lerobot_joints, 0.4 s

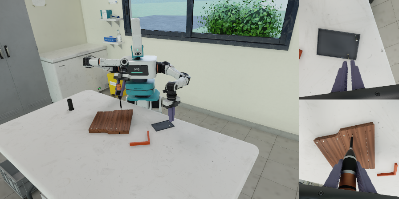R joints 116 26 -91 123 -95 98 -71, 432 -97 187, 52 -14 -84, 26 97 0, 36. L joints 85 36 -71 59 -102 101 -113, 593 324 69, 0 -1 -100, -72 69 0, 10. Torso joints 222. Base. Camera 1914 384 875, -89 -14 -44, -14 99 -4
{"right_j1.pos": 116.2, "right_j2.pos": 26.3, "right_j3.pos": -90.7, "right_j4.pos": 122.8, "right_j5.pos": -95.2, "right_j6.pos": 98.2, "right_j7.pos": -70.8, "right_grip.pos": 28, "left_j1.pos": 85.3, "left_j2.pos": 36.4, "left_j3.pos": -71.2, "left_j4.pos": 58.9, "left_j5.pos": -101.7, "left_j6.pos": 101.5, "left_j7.pos": -113.0, "left_grip.pos": 8, "t1.pos": 222.0, "forward.pos": 0.0, "left.pos": 0.0, "turn_left.pos": 0.0}

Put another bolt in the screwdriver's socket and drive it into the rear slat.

{"right_j1.pos": 116.3, "right_j2.pos": 26.3, "right_j3.pos": -90.6, "right_j4.pos": 122.8, "right_j5.pos": -95.1, "right_j6.pos": 98.3, "right_j7.pos": -70.8, "right_grip.pos": 0, "left_j1.pos": 84.4, "left_j2.pos": 36.8, "left_j3.pos": -71.5, "left_j4.pos": 60.7, "left_j5.pos": -101.9, "left_j6.pos": 101.1, "left_j7.pos": -112.1, "left_grip.pos": 10, "t1.pos": 222.1, "forward.pos": 0.0, "left.pos": 0.0, "turn_left.pos": 0.0}
